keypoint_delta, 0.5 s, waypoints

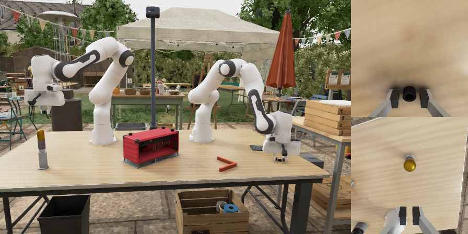R -671 231 1238, 0 100 0, -99 0 10, 9. L 627 506 1353, 0 100 0, -98 0 21, 32. Camera 1281, 0 19 98, 100 -2 0

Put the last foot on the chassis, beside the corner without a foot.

R499500500506500499497500501 L500500500507500499493500501
